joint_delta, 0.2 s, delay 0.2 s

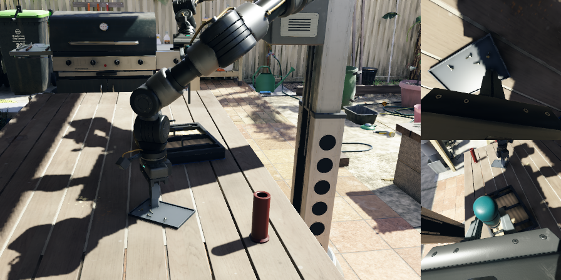R joints 87 47 -108 130 -27 -1 -110, 381 -79 301, -5 77 -64, 100 7 0, 36. L joints 62 50 -103 67 -52 -4 -52, 484 486 15, 0 0 -100, 33 -94 0, 2. Torso joints 850. Base. Camera 407 1458 543, -7 -94 -34, -100 7 2

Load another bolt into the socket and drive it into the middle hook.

R500502500502501500500490 L512513504529485490511503
